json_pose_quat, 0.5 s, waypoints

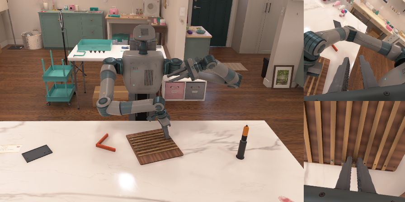R 534 148 793, -13 24 -96, -95 -32 5, 13. L 434 160 1150, -1 -91 -42, -70 -29 65, 24. Base. Camera 1974 -41 1775, -89 5 -45, 5 100 3
{"right": {"position": [0.534, 0.148, 0.793], "rotation": [0.059, -0.803, 0.580, 0.124], "gripper": 0.013}, "left": {"position": [0.434, 0.160, 1.150], "rotation": [0.501, 0.778, -0.321, 0.200], "gripper": 0.024}, "base": [0.000, 0.000, 0.000]}

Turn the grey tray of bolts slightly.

{"right": {"position": [0.542, 0.093, 0.830], "rotation": [0.066, -0.869, 0.478, 0.108], "gripper": 0.053}}
